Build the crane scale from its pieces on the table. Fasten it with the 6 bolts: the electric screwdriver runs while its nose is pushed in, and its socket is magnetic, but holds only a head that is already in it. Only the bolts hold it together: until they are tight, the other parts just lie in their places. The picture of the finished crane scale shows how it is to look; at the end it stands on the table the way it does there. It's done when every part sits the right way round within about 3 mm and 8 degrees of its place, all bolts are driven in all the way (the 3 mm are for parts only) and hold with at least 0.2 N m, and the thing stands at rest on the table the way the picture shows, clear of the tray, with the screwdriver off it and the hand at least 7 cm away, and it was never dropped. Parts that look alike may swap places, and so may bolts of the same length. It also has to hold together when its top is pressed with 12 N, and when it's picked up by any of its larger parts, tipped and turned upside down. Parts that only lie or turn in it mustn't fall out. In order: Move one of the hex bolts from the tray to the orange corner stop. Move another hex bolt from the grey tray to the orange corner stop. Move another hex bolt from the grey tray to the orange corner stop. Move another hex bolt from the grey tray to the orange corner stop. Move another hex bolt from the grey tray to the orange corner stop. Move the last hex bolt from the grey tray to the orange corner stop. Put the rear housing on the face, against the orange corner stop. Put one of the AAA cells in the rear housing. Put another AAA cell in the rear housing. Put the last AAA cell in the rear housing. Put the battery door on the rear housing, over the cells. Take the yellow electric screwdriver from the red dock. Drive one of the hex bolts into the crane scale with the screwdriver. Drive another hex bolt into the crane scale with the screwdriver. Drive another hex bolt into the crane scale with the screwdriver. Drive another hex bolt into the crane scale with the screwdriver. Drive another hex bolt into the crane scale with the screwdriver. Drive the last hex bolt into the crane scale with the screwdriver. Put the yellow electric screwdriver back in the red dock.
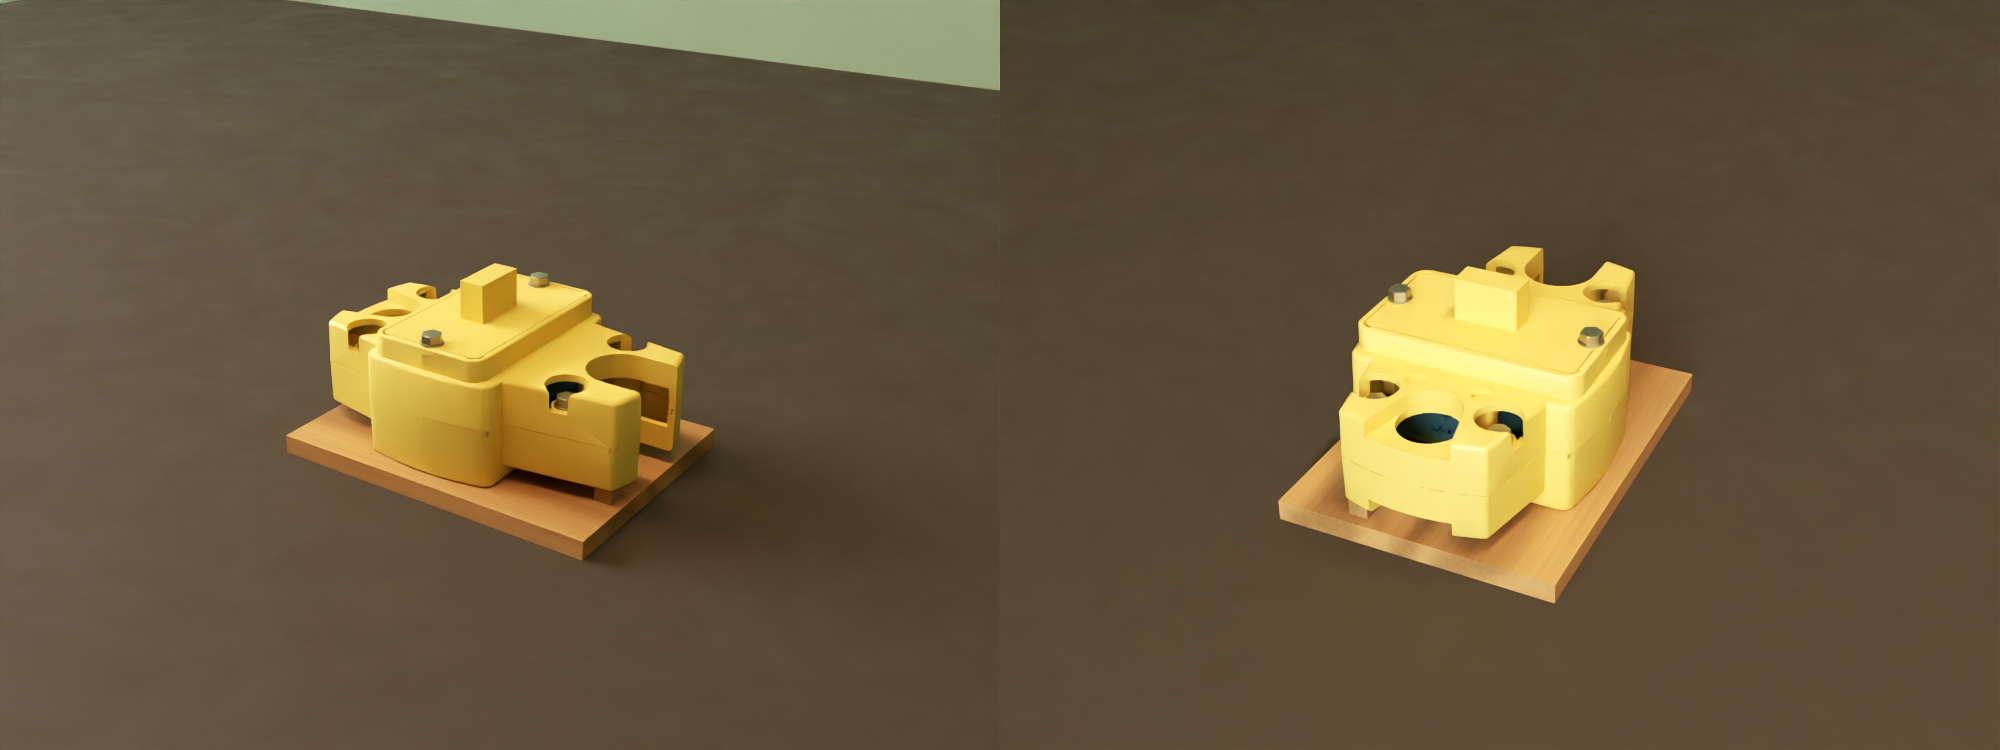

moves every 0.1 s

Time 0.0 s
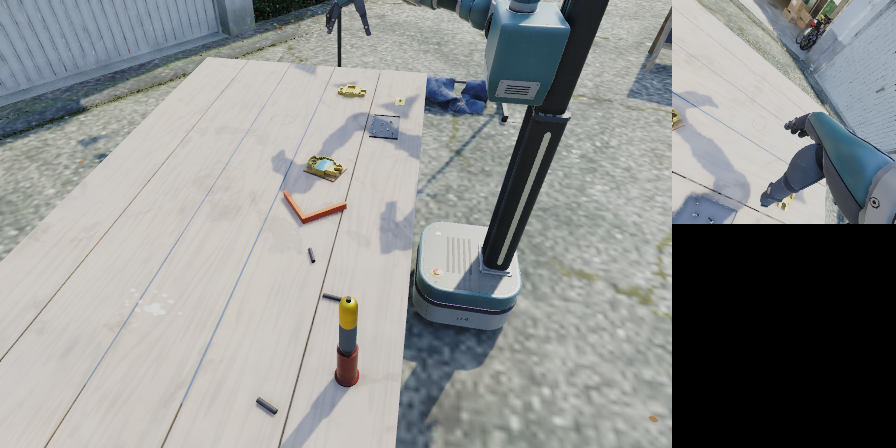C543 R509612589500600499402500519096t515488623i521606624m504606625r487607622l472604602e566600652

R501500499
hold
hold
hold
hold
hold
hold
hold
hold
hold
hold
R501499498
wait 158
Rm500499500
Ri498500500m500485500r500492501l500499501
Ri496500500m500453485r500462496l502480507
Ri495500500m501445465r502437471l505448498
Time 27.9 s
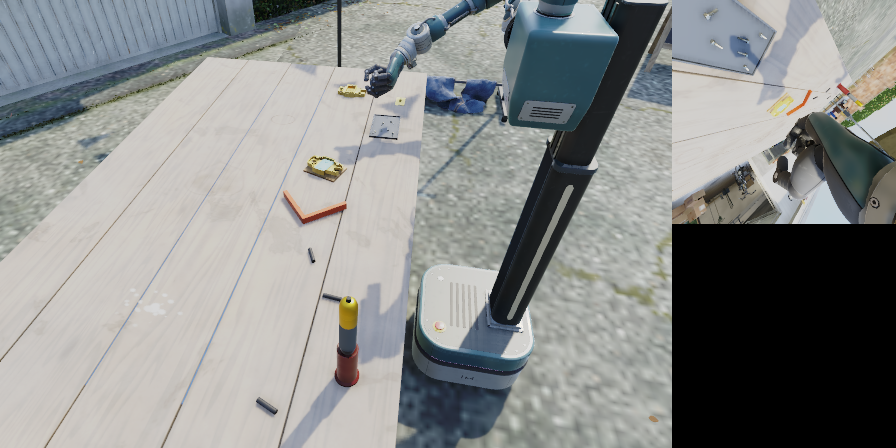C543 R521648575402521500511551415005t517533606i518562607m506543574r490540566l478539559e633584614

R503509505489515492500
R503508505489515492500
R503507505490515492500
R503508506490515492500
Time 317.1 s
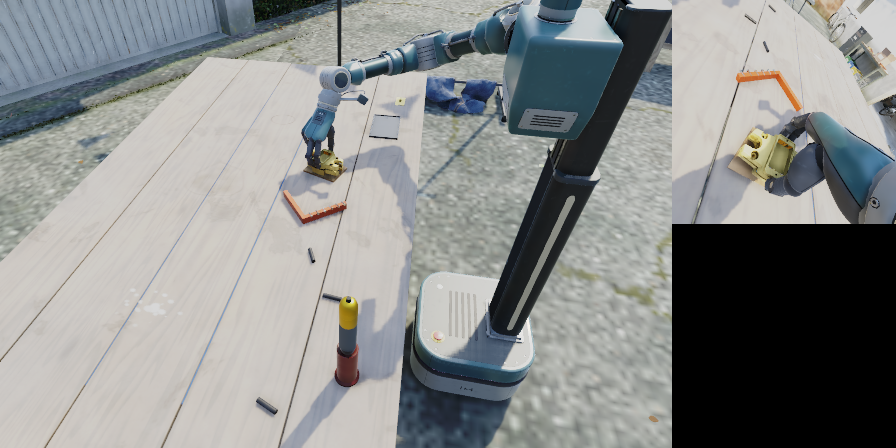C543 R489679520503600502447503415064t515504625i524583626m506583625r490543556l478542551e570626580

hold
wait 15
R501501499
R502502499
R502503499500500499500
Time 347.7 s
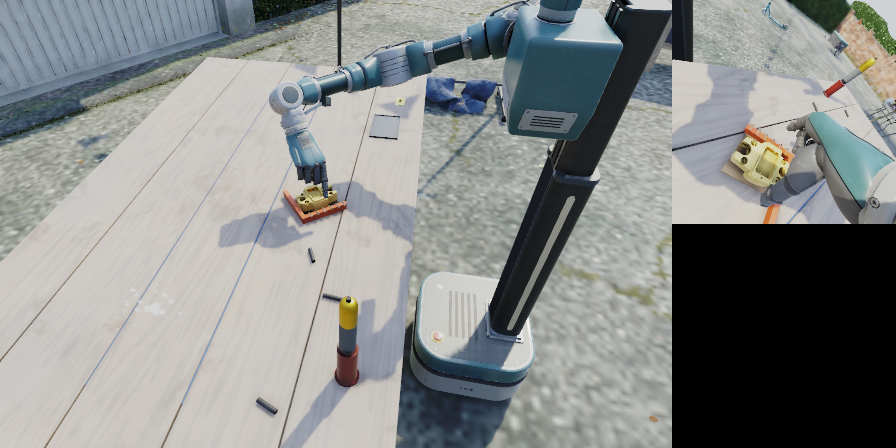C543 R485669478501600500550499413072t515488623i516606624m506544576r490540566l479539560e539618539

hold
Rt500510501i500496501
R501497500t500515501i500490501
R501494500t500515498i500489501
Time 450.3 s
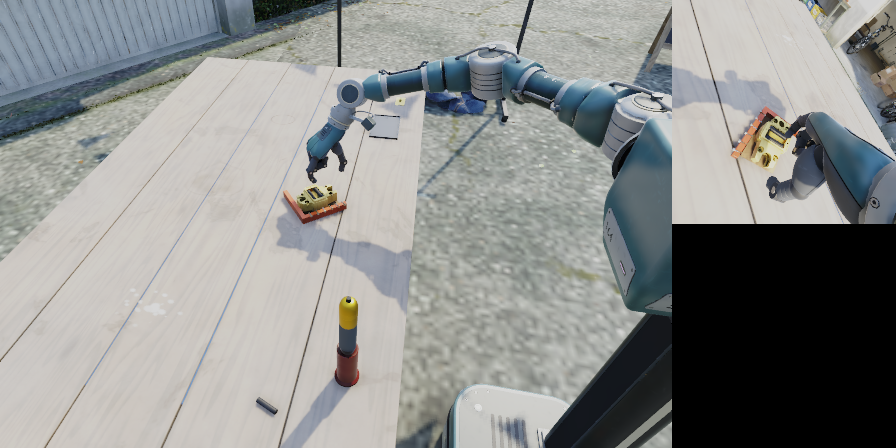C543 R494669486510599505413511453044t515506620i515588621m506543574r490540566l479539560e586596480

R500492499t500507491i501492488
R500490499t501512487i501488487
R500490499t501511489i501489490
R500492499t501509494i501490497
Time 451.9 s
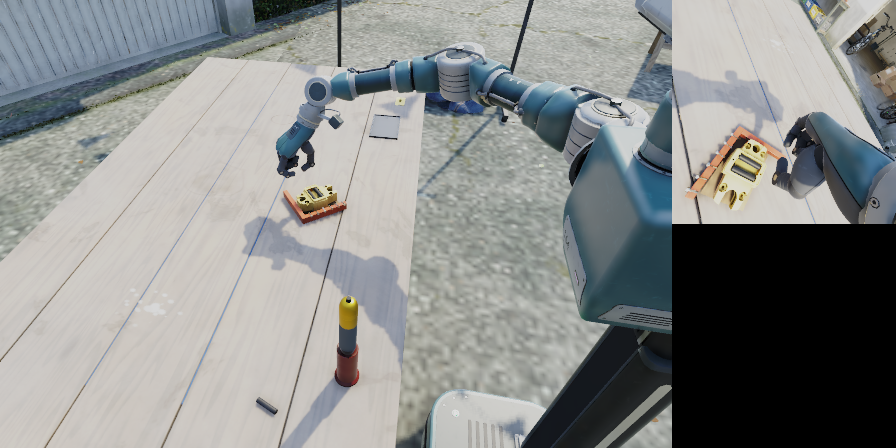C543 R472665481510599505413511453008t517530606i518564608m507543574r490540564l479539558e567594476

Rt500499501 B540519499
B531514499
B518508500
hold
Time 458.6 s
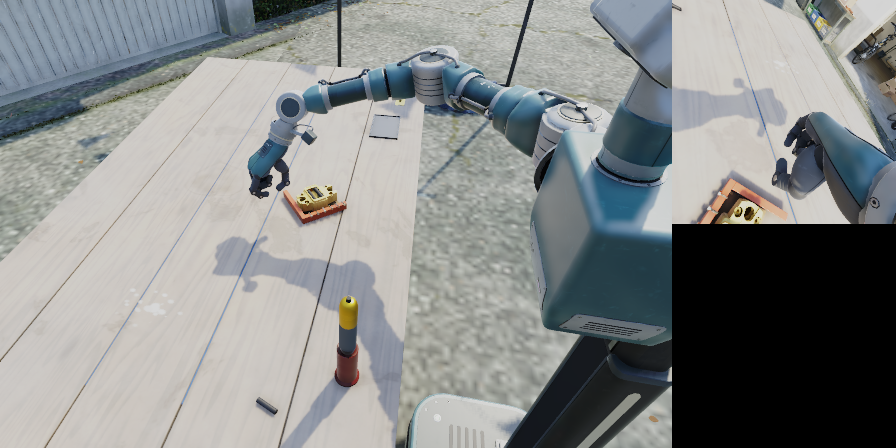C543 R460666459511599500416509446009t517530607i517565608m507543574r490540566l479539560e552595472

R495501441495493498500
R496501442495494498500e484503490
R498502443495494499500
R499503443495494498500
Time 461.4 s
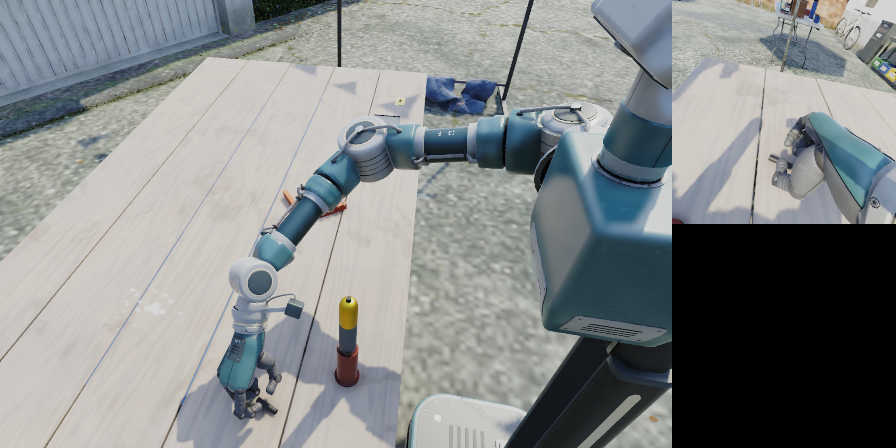C543 R468683338531593480447500415009t517530607i517565608m507543574r490540566l479539560e515610426

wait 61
R501500499
R501503500
R501505500501501500500
R501506500
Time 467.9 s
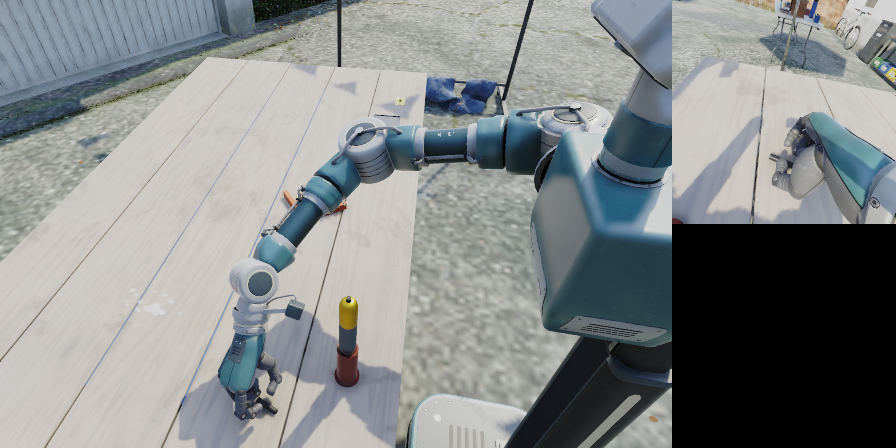C543 R468684338531593481447500415009t517530607i517565608m507543574r490540566l479539560e516611426

R501505499
R501506499500501500500
R501505499
R501505499
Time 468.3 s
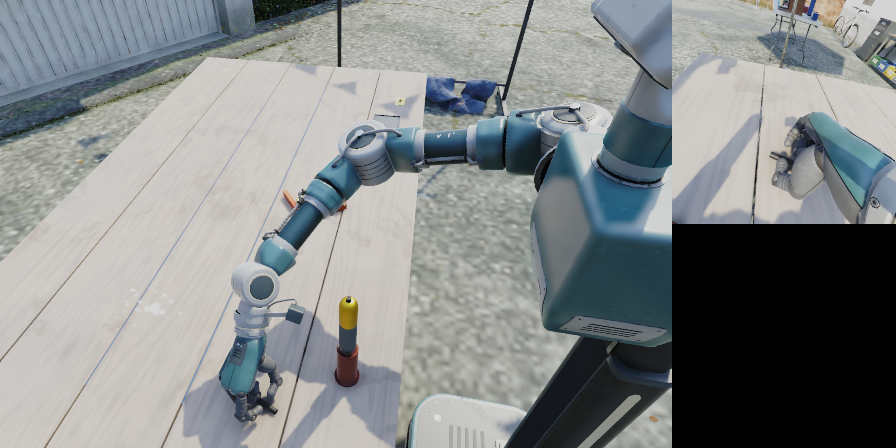C543 R468686338531593480446500416009t517530607i517565608m507543574r490540566l479539560e516612426

R502505499
R501505498
R501506498500501500500
R500506499
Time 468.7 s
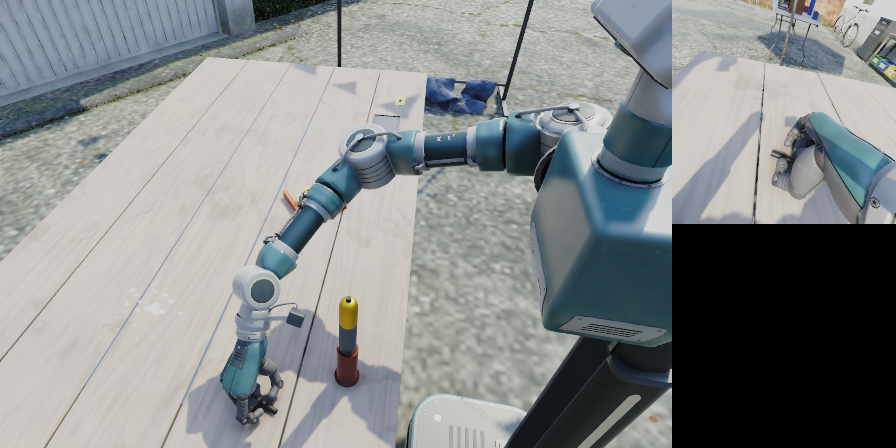C543 R468689338531593480445500416009t517530607i517565608m507543574r490540566l479539560e516614425

R500506500
R501505500
R502505499
R501505498
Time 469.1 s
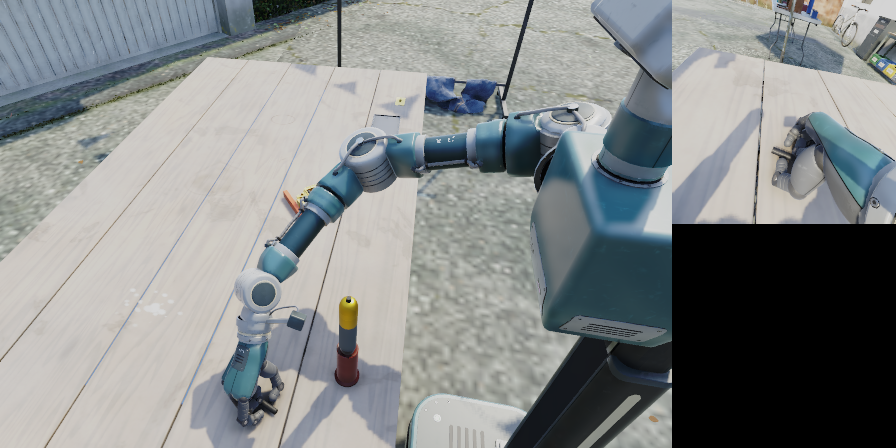C543 R468691338531593480445500417009t517530607i517565608m507543574r490540566l479539560e517615425

R500504498
R501500499
hold
Rt500499500
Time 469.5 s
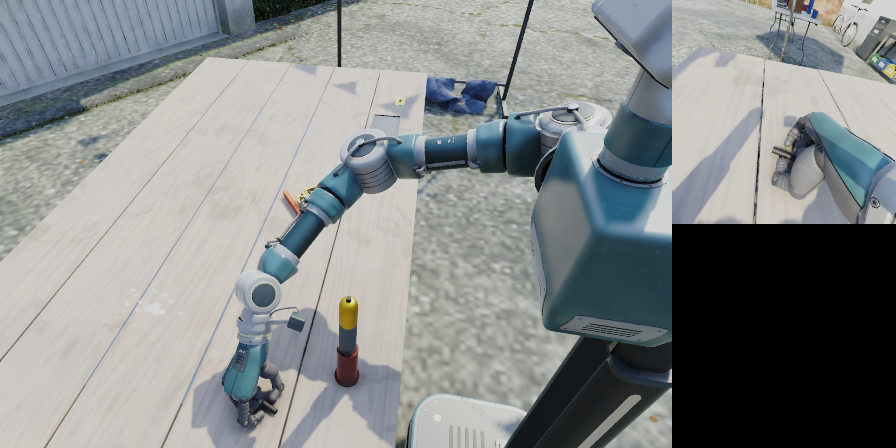C543 R468691338531593480445500417009t518530606i518565608m507543574r490540566l479539560e517616424

hold
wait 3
R501498499
R500497499t500501500i500499500
R500497499t500505500i501495500
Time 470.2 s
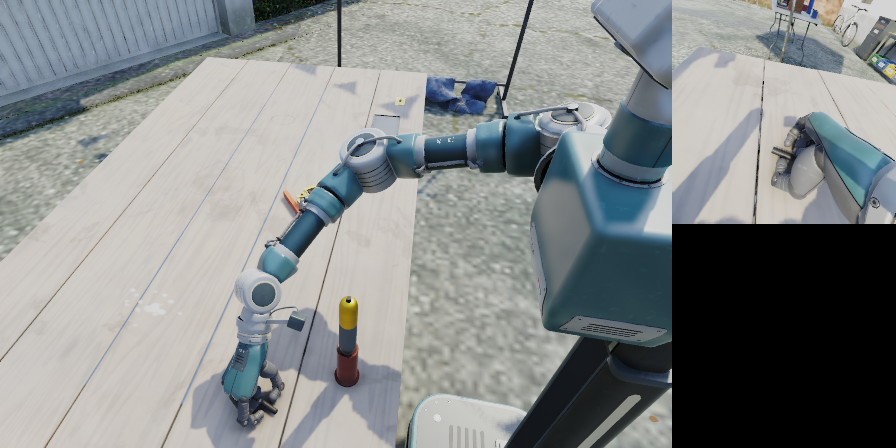C543 R468691338531593480445500417009t518529606i518564608m507543574r490540566l479539560e517616425

hold
R501499499i501495500
Rt500502500i500495500
Ri500495500
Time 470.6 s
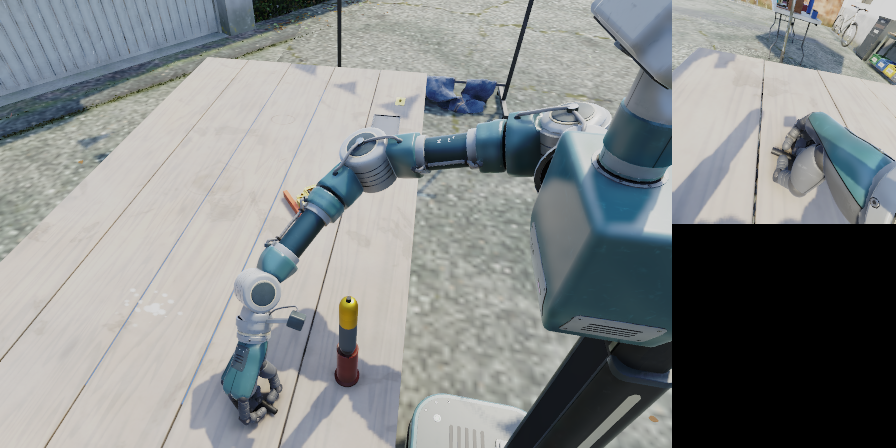C543 R468691338531593480445500417001t518534606i518558608m507543574r490540566l479539560e517615425

Rt500502500i500495500
Rt500503500i501495500
Rt500499500i500499500
Rt500501498i500498498m500500499r500501499l500500499
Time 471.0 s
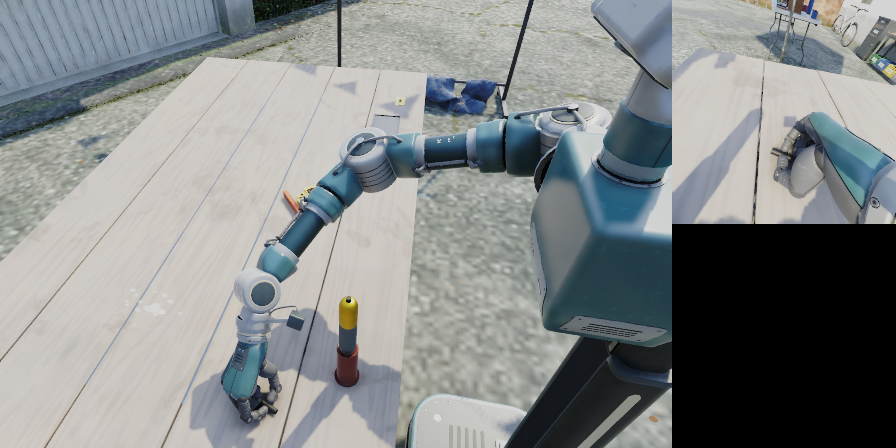C543 R468691338531593480445500417000t517534607i519555609m507543574r490540566l479539560e517615425

Rm500500497r500500497l500500497
Rt500503498i500497498
Rm500500497r500500497
Rt500502500m500500498l501501498
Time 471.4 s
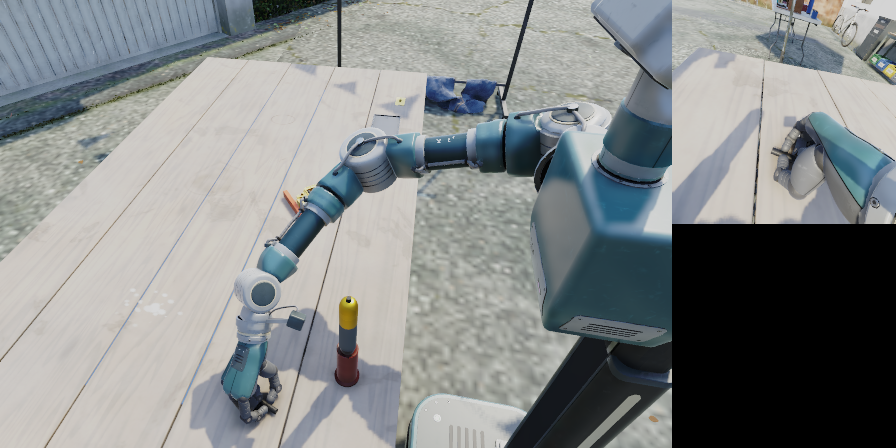C543 R468691338531593480445500417000t517535606i519555608m507543570r490540563l478539557e517615425

Rm500501498r500501498
hold
Rt500503499l500500499
Rm500500499
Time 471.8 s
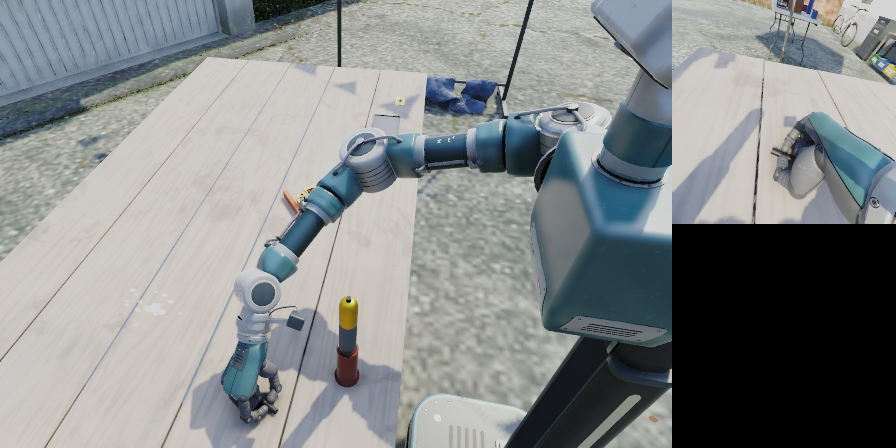C543 R468691338531593480445500417000t517534607i519555608m507544569r490541561l479540555e517615425

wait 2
R501499499
R502497499
R502493499
R502488499
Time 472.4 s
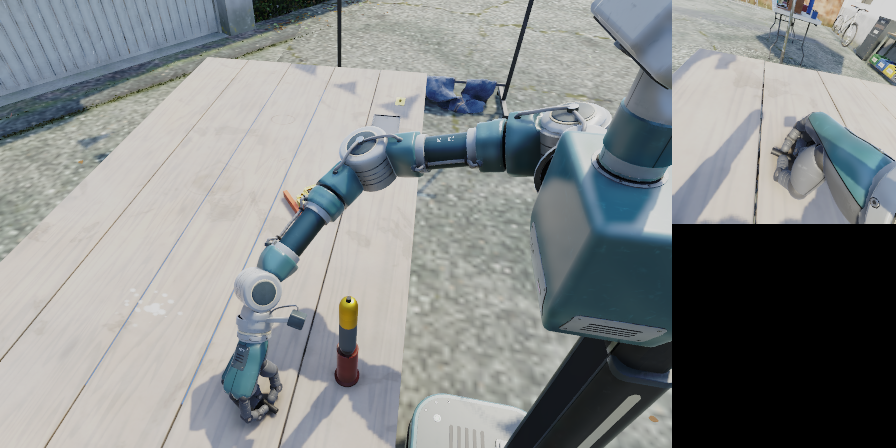C543 R469690338531593480445500416000t518534607i519555608m507544568r490541561l479540555e516615425

R501485500
R500483500
R500484500
R500488499
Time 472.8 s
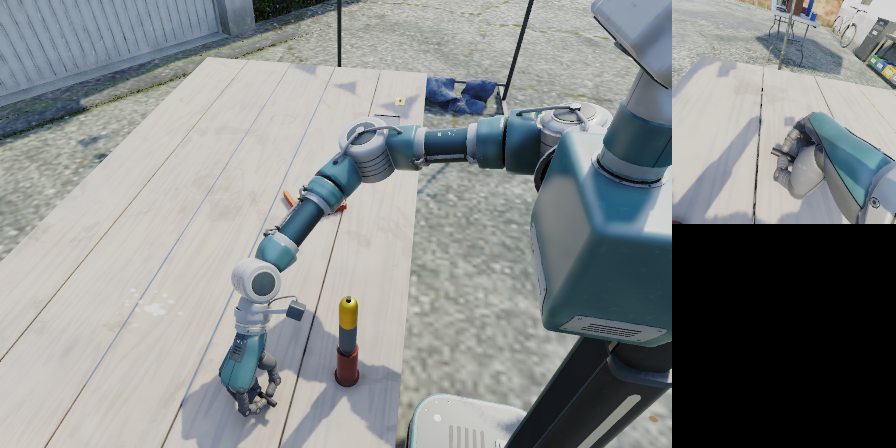C543 R468683338531593480445500417000t517534607i519555608m507544568r490541561l479540555e516611427

R500493499
hold
R501499499
hold
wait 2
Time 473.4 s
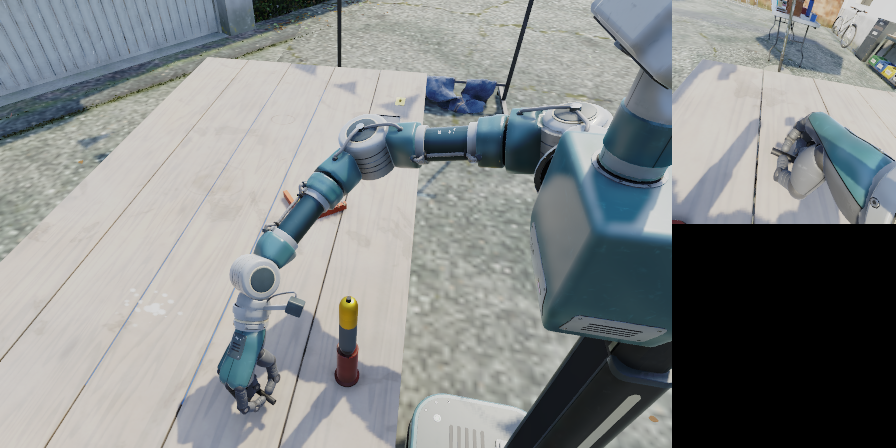C543 R468682338531593480445500417000t518534607i519555608m507544568r490541561l479540555e516610428

Ri500497499
hold
hold
hold
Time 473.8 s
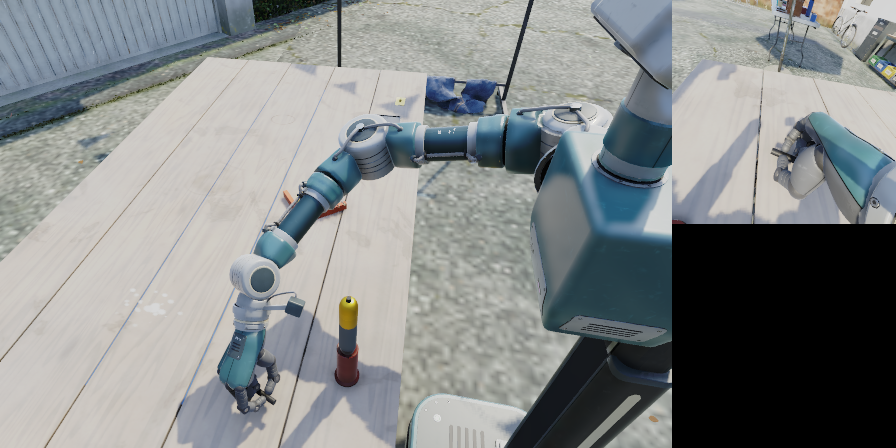C543 R468682338531593480445500417000t517534607i519555608m507544568r490541561l479540555e516610428

hold
Rt501503498
hold
hold
hold
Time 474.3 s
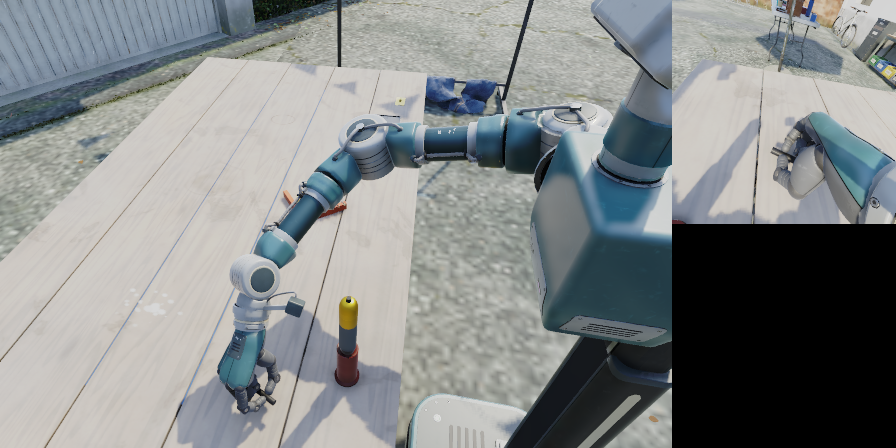C543 R468682338531593480445500417000t518534606i519555609m507544568r490541561l479540555e516610428

hold
Rt500503499
hold
hold
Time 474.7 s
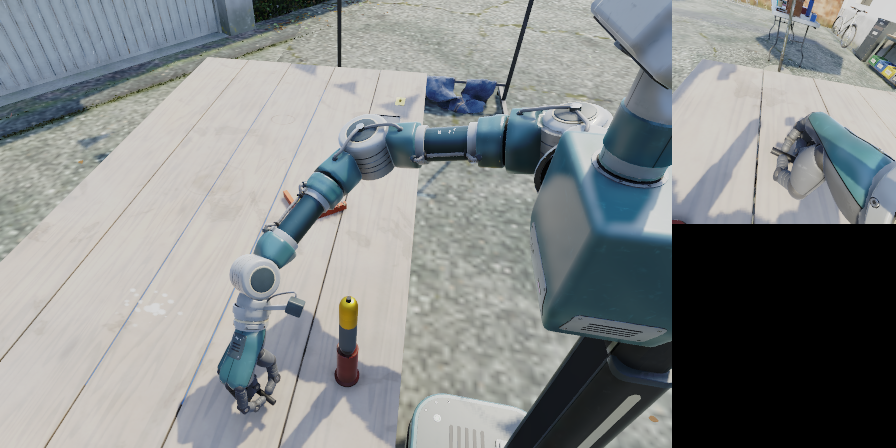C543 R468682338531593480445500417000t518534606i519555609m507544568r490541561l479540555e516610428

hold
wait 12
Ri501497498
hold
hold
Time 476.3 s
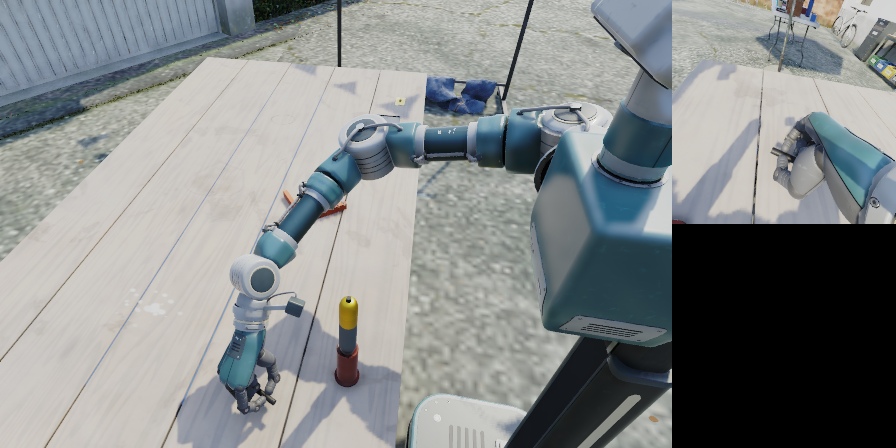C543 R468682338531593480445500417000t518534607i519555608m507544568r490541561l479540555e516610428

hold
hold
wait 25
R500499500
R497495502
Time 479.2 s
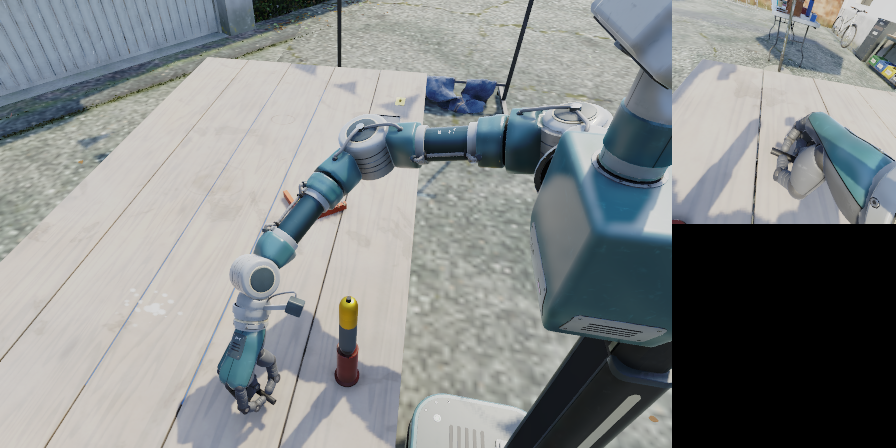C543 R468681339531593480445500416000t518534607i519555608m507544568r490541561l479540555e516610428

R492490506
R485481513e498491502
R480475520
R480473529
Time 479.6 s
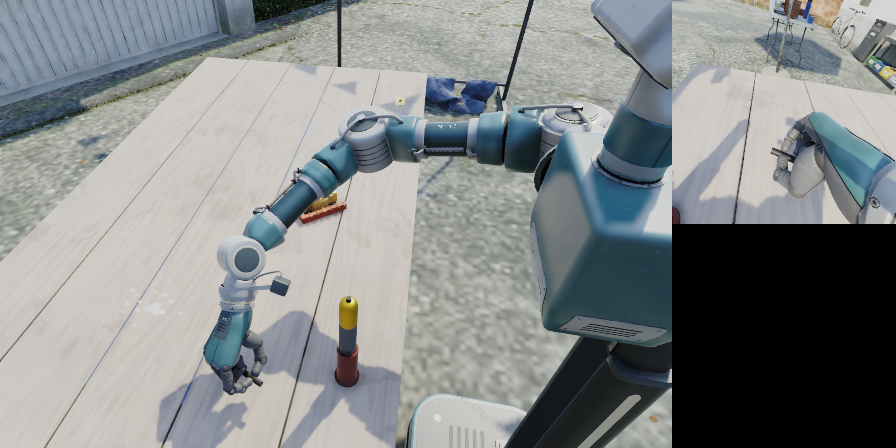C543 R461674345531593480445500417000t518534607i519555608m507544568r490541561l479540555e516607429

R487478537
R493483546
R497488551e513494528
R501492554
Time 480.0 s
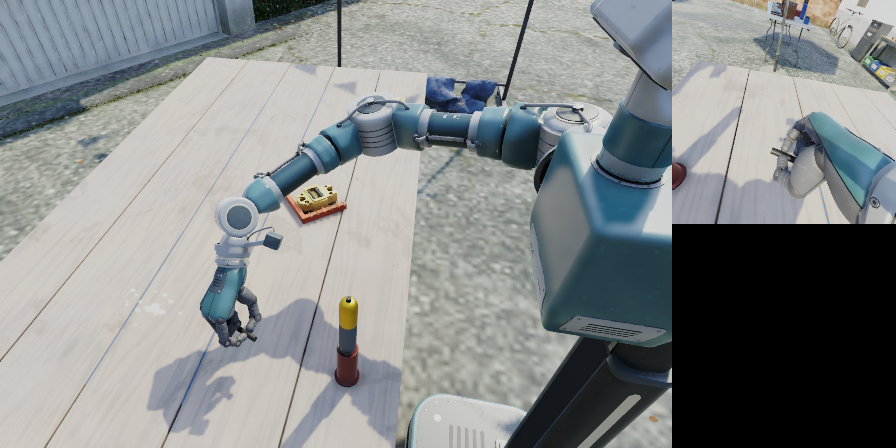C543 R458668364530593480445500417000t518534607i519555608m507544568r490541561l479540555e520604439

R504493554
R507492554e521496529
R509493554501501501500
R511496554501504501500
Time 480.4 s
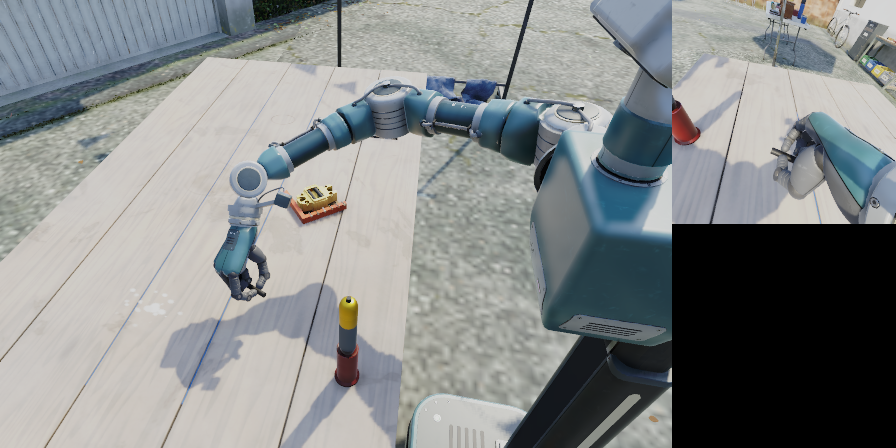C543 R461665386529593480444500417000t518534607i519555608m507544568r490541561l479540555e528602451

R512501555501506502500
R514503555502507502500e531497529
R515504554502507502500
R515504552502508502500
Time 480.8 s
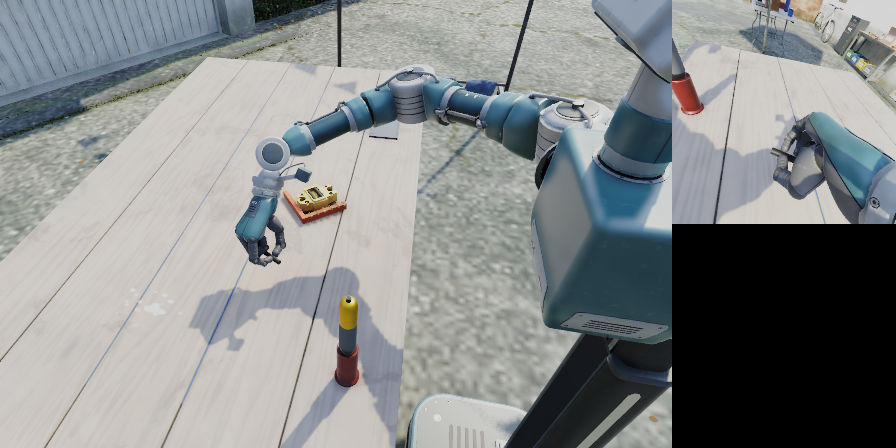C543 R466666408525595479436499423000t518534607i519555608m507544568r490541561l479540555e541601464

R514504553502508503500e532498523
R515503552503508503500
R516502550503508503500
R517502550502508502500
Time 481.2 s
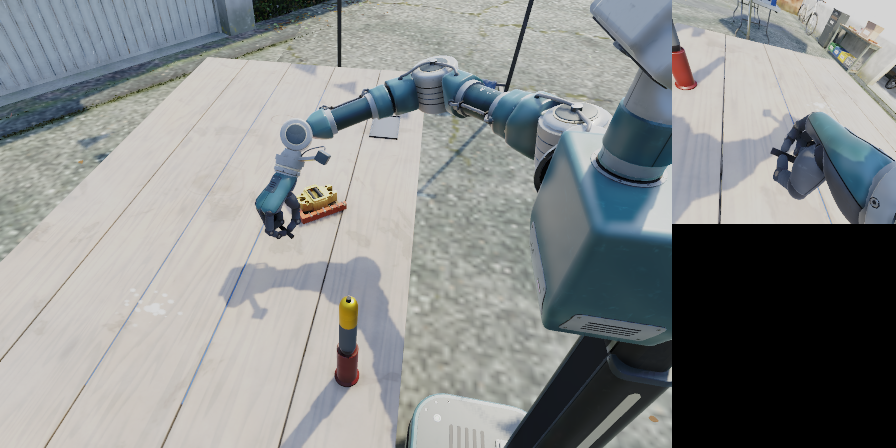C543 R472668430518596479428499431000t518534607i519555608m507544568r490541561l479540555e554600472

R517502551502508502500e530497514
R516502553502508502500
R514500553503508503500
R515501553503508502500
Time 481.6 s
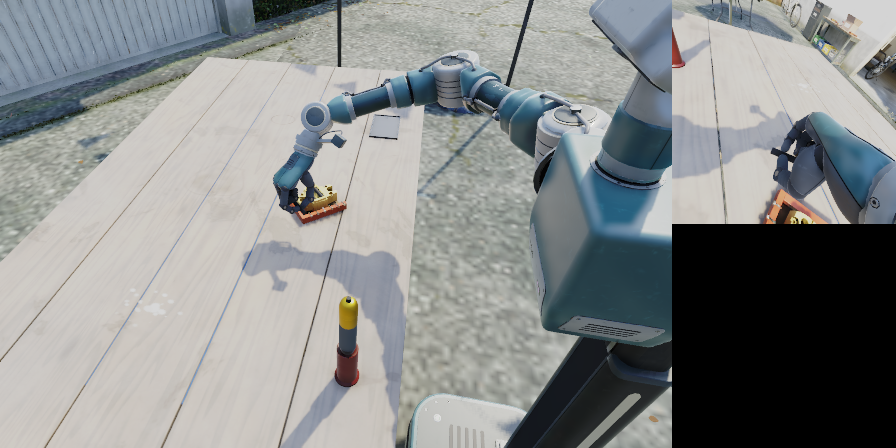C543 R478668451513597481420498440000t518534607i519555608m507544568r490541561l479540555e566599478

R516502553503508502500e521497506
R514504552502508502500
R512506550503508502500
R511509541502506502500
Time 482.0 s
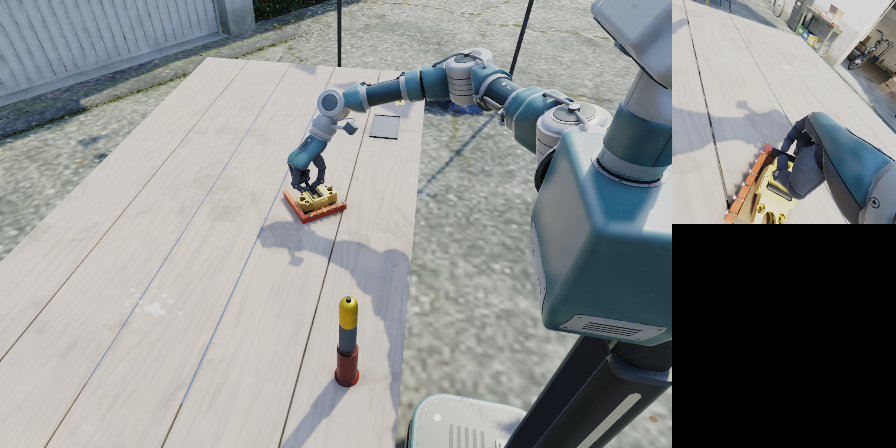C543 R483671472508598482414498449000t518534607i519555608m507544568r490541561l479540555e573599480

R510510530502504502500
R506509516501503501500
R503507506
hold
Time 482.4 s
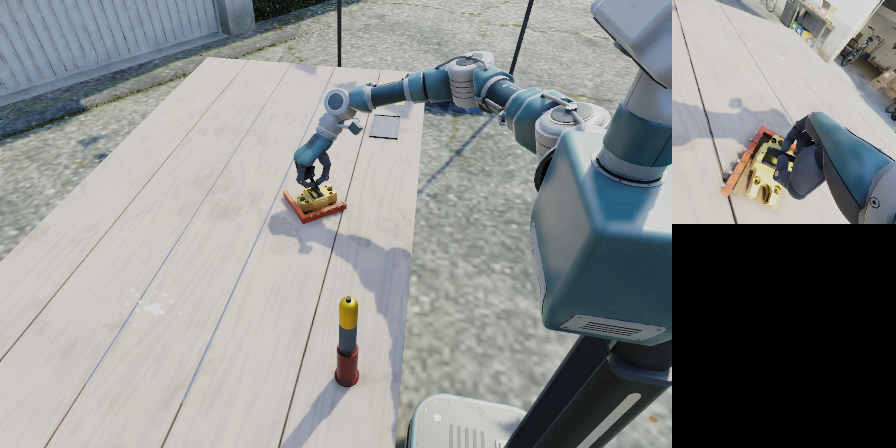C543 R485674479506598483412497452000t518534607i519555608m507544568r490541561l479540555e575600480

R501501499
hold
hold
R500499498
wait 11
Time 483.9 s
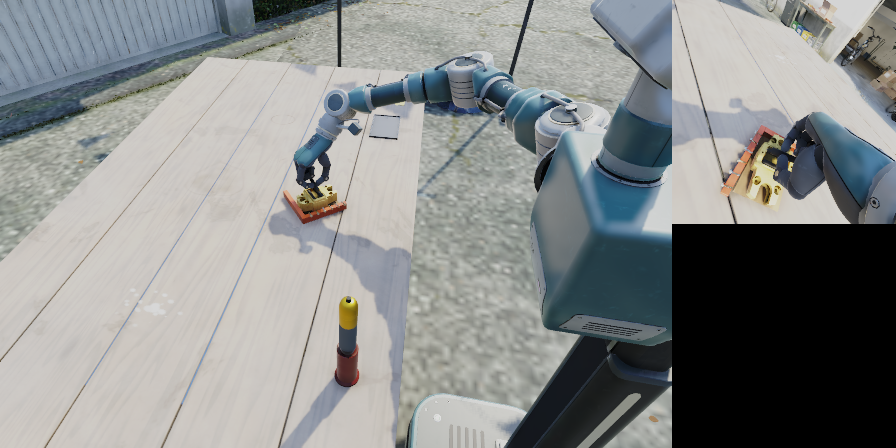C543 R485675479506598483412497452000t518534607i519555608m507544568r490541561l479540555e575601480

Rt501503499
hold
hold
hold
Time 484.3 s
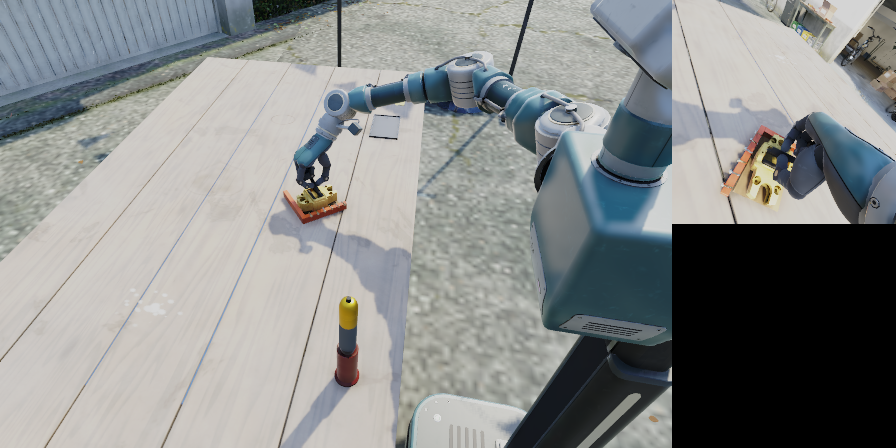C543 R485675479506598483412497452000t518534607i519555608m507544568r490541561l479540555e575601480

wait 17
Rt500503498
hold
hold
hold
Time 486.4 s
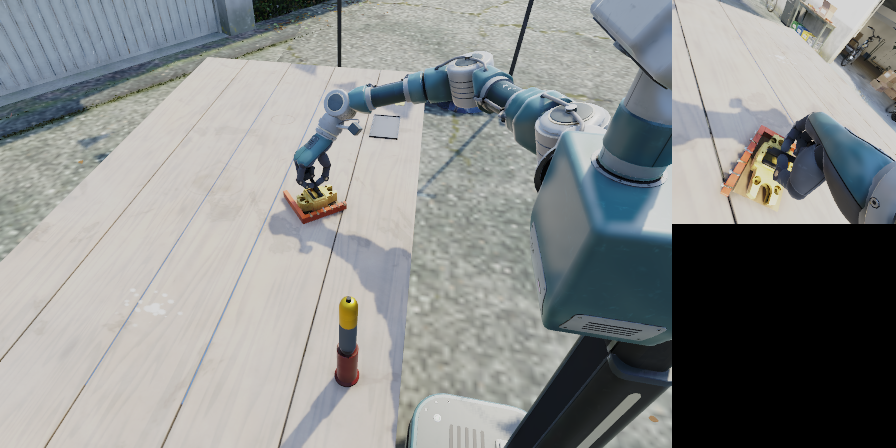C543 R485675479506598483412497452000t518534606i519555608m507544568r490541561l479540555e575601480

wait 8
Rt500503499
hold
hold
hold
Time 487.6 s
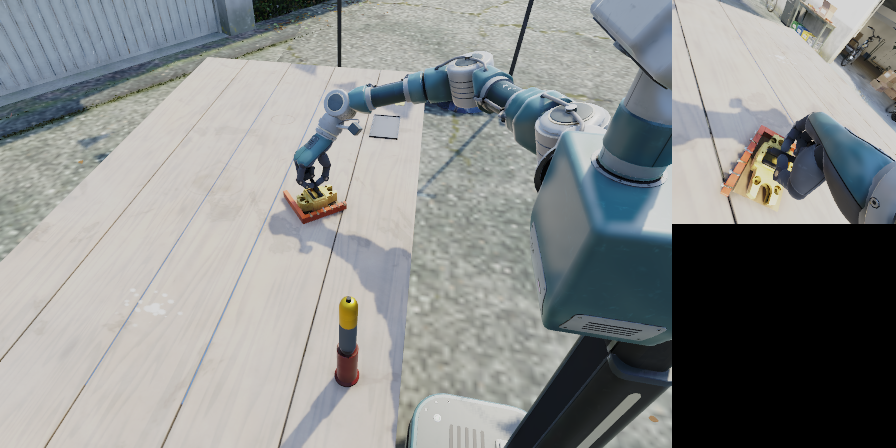C543 R485675479506598483412497452000t518534607i519555608m507544568r490541561l479540555e575601480

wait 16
Ri500498499
hold
hold
hold
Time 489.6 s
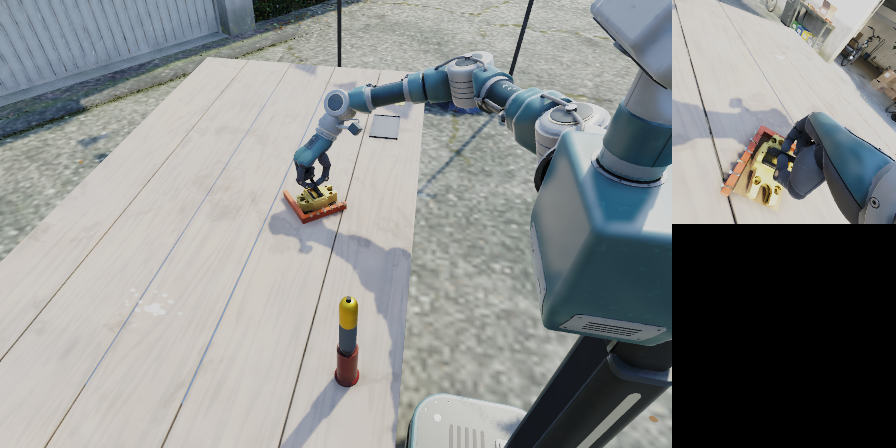C543 R485675479506598483412497452000t518535607i519555608m507544568r490541561l479540555e575601480

hold
R501500499
R501501499
R501503499
R501506499499500500500
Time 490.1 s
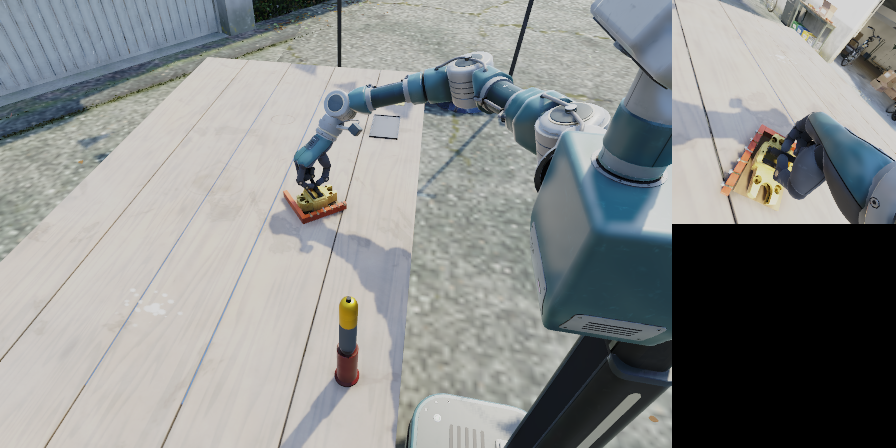C543 R485675479506598483412497452000t518535607i519555608m507544568r490541561l479540555e575601480

R501507498
R500505498499499500500
R500502498
R501501499
